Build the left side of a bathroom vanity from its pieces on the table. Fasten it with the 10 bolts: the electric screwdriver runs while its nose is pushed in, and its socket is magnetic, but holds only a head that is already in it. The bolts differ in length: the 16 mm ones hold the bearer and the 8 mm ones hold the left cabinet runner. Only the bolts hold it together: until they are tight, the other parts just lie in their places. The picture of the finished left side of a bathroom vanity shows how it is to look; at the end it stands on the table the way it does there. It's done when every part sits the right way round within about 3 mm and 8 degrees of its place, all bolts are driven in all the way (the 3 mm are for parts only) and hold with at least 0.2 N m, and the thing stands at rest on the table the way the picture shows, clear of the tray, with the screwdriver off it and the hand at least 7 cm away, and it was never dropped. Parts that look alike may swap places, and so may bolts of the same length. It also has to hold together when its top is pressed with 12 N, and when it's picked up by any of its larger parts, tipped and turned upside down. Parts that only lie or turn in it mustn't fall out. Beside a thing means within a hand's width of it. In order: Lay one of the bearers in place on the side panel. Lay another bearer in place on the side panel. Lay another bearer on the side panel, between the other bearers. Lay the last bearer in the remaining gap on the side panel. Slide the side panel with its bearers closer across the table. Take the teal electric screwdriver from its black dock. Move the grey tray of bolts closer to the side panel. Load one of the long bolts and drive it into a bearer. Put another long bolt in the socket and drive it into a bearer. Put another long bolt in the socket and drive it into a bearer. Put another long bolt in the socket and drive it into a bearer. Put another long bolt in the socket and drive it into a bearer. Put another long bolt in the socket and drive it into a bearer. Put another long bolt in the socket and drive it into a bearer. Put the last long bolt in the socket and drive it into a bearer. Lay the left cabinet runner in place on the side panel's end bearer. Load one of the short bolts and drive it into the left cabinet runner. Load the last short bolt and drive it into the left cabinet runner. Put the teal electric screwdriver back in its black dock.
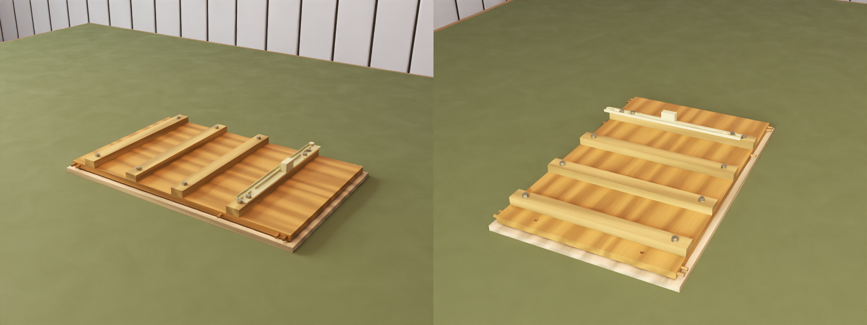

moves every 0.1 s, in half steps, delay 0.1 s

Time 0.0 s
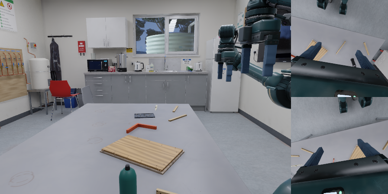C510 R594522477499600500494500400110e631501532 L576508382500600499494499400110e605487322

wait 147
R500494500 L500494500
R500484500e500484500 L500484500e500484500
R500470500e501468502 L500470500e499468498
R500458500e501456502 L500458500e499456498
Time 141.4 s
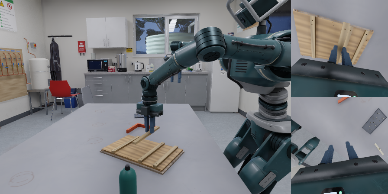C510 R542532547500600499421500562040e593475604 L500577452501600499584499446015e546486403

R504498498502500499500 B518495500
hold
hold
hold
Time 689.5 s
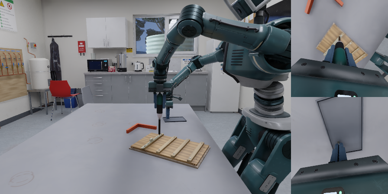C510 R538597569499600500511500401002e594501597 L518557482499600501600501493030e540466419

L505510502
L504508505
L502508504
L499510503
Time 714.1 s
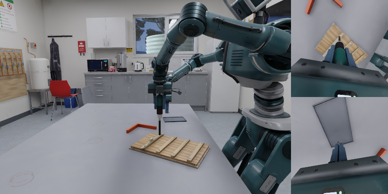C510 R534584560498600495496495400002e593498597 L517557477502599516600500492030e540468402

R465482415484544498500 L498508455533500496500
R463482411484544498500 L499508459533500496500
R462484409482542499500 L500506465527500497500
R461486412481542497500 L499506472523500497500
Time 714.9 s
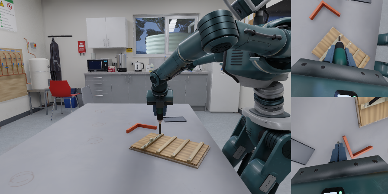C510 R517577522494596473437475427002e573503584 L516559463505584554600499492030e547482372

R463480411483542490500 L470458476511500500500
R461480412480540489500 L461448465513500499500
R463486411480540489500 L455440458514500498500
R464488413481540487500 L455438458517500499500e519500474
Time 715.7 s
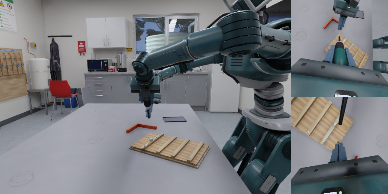C510 R502570485490588453404478480002e558508565 L500538449506572569600500492030e554484362

R494496487 L495500509
R499498498500502500500 L501506513502500499500
R500500500
R500500500500500500500
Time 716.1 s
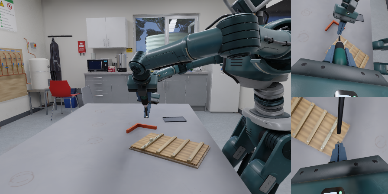C510 R501569483488587451403479486002e558509564 L500539451506570571600499492030e553485363

R500500500
hold
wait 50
L500500504
L499502512
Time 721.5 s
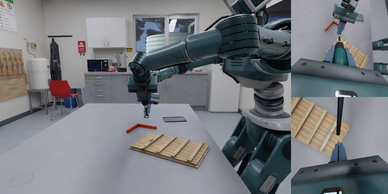C510 R501569483489587451403479485002e558509564 L500539450506570571600499493030e553485363

L496504517
L495506519
L496506517
L500504509
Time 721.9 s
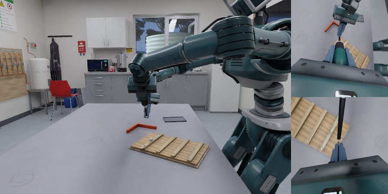C510 R501569483489587451403479486002e558509564 L499540454506570571600499492030e551486366

L501502506
L501502506
L502502504
hold
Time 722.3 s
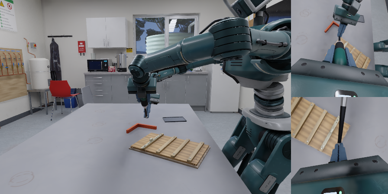C510 R501570483489587452403479485002e558509564 L499541456506570571600499492030e550486367

L504500500
L505502502
L505502502
R499496498 L505502502
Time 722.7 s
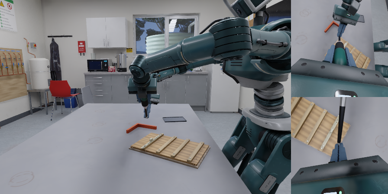C510 R501570483489587452403479485002e558509564 L499541456506570571600499493030e551486366

R501496497499508492500
R501494497496520482500e494492492
R504496498498526475500 L502500504
R504496498497528473500 L502502505
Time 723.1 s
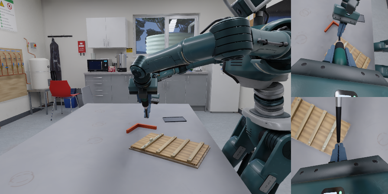C510 R502569483492587452401488495002e557507562 L500541456505570571600500493030e551486366

R503498497489520481500 L501506506
R502496495480508494500 L500508509
R502496495476502500500 L500510511
R501496493478500501500 L502510510
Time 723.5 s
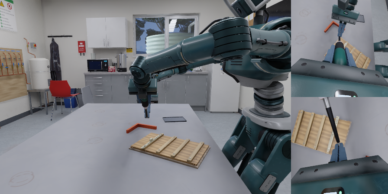C510 R503570483496584446400500506002e559511564 L500542456506570571600499492030e550487367

R499494492486500502500 L502510510
R499492492492500501500 L502508510
L503502507
R500492491 L503498503
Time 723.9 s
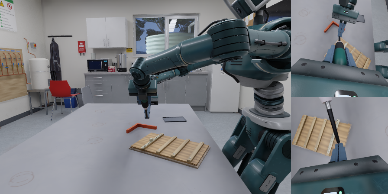C510 R502570483496580440400500507002e560512565 L500543457506570571600499493030e550487367

L502496499
L502498499
hold
L501500502
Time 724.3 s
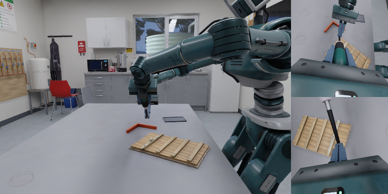C510 R502570483496579439400500507002e560512565 L500542456506570571600499493030e550486367

hold
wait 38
R500498496498500501515
R500498496498500501511
hold
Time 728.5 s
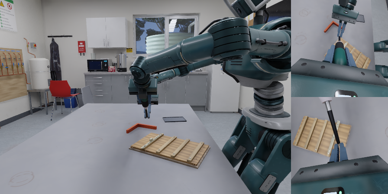C510 R502570483495579439400500507013e560513565 L500542457506570571600499492030e550486367

hold
R500500500
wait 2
L499492494
L499486487
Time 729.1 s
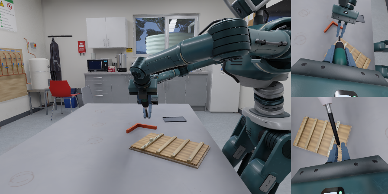C510 R502569482496579439400500507013e560513565 L500542456506570571600499493030e550486367

L497480479498500501500
R501498502 L497476477494500501500
R501498513 L498482481483500501500
R502500525 L500494491470500502500
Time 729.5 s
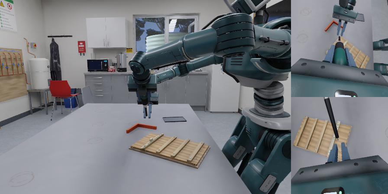C510 R502569483496579439400500507013e561512566 L499538452506575566600499493030e551482366

R504502544 L504504500460500502500
R504500564 L505510502453500503500
R506498574 L503512503451502504500e475442563
R509498575 L503510503451502504500
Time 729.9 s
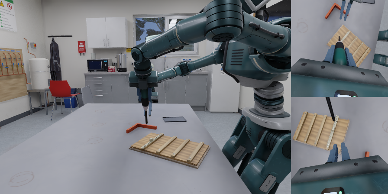C510 R503569496495579439400500507013e566512573 L500541452504593537600499492030e547471376

R505500561 L503508503452500506500
R502502540 L503508501454500505500
R500502520 L501514502466500502500
R499500507 L501524502479500503500
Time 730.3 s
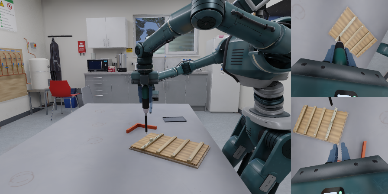C510 R504569505495579439400500507013e570511577 L500543452501600505600499493030e543464392

L500528500490500502500
L501522502
L501512502
hold
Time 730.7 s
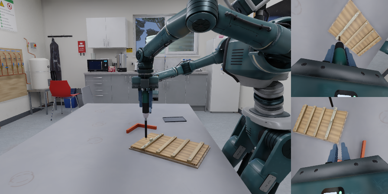C510 R504569506496579439400500507013e570511577 L500548452500600501600500493030e541465394

hold
hold
L502498499497500499500
hold
L500498500500500500500
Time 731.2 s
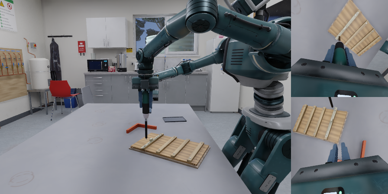C510 R504569506496579439400500507013e570511577 L501548452501600500600499493030e541465395

hold
hold
hold
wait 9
L501506502
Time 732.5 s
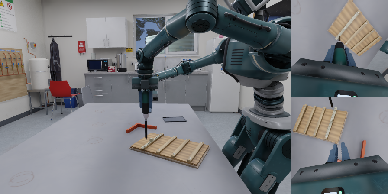C510 R504569505496579439400500507013e570511577 L501548452501600500600499493030e541465395

L499512503
L499520503
L500522504
L500518504
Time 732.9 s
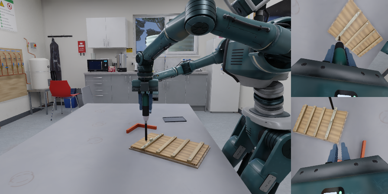C510 R504569505496579439400500507013e570511577 L500553453501600500600499493030e540468396

L499510503
L500506500
L500504500
L502502499
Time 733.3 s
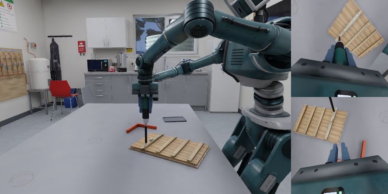C510 R504569505496579439400500507013e570511577 L500555453501600500600499493030e540469396

hold
L499498498
L497498499
L500500500
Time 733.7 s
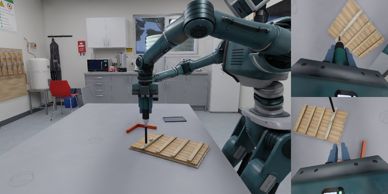C510 R504569505496579439400500507013e570511577 L500555453501600500600499493030e540469396

L503500503
L504500498
L500500496
L497500499
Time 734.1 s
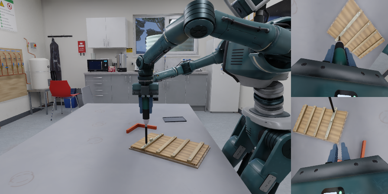C510 R504569506496579439400500507013e570511577 L501555453501600500600499493030e540469396

L498500505
L502500505
L506500499
L502500495
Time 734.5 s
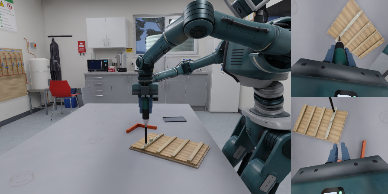C510 R504569506496579439400500507013e570511577 L501555453500600500600500492030e540469396

L496500495
L498500501
L502500504e500494511
L503500503
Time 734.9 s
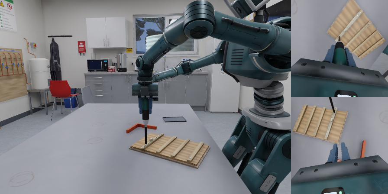C510 R504569505496579439400500507013e570511577 L500556453501600501600500493030e540469397

L504498498
R500500500
L499500498
L500500500
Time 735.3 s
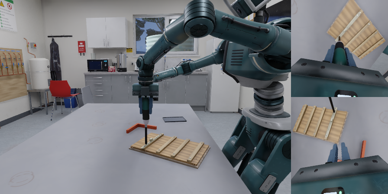C510 R504569505495579439400500507013e570512577 L500556453500600501600500493030e540469396

hold
hold
hold
hold
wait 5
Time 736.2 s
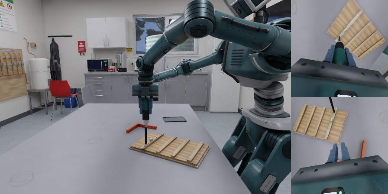C510 R504569505496579439400500507013e570512577 L500556453500600501600500493030e540469397

hold
hold
hold
hold
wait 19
